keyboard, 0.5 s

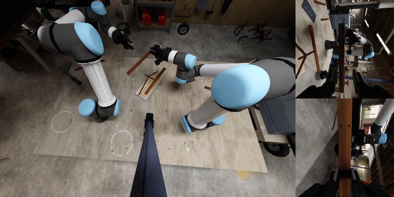R 38 524 572, -75 29 60, -25 -96 15, 23. L -123 510 614, 77 7 -64, 4 -100 -6, 34. Camera 839, 0 93 37, 100 0 0

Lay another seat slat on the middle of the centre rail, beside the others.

R> d20 f50 s5 k21 e1 l31 x10 L> a96 f44 w29 i15 e4 j11
